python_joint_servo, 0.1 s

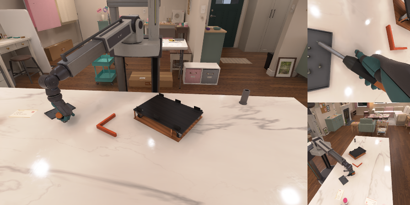R joints 22 76 260 9 -74 -132, 730 -277 14, 26 -47 -85, -19 83 -52, 0, tips 65 96 79, 21 40 86, 5 32 79, -11 31 74, -28 38 72. Torso joints 685. Base. Camera 1412 296 573, -85 -8 -52, -9 100 -1
arm.servo_j([0.390, 1.323, 0.260, 0.162, -1.299, -2.307])
arm.gripper.move(0.000)
arm.move_thumb(0.065, 0.096, 0.079)
arm.move_index(0.021, 0.040, 0.086)
arm.move_middle(0.005, 0.032, 0.079)
arm.move_ring(-0.011, 0.031, 0.074)
arm.move_little(-0.028, 0.038, 0.072)
torso.move(0.685)
base.move(0.000, 0.000, 0.000)

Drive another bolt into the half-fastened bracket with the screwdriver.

arm.servo_j([0.410, 1.320, 0.249, 0.163, -1.303, -2.326])
arm.move_thumb(0.064, 0.095, 0.080)
arm.move_index(0.021, 0.039, 0.079)
arm.move_middle(0.005, 0.032, 0.072)
arm.move_ring(-0.011, 0.031, 0.069)
arm.move_little(-0.028, 0.037, 0.070)
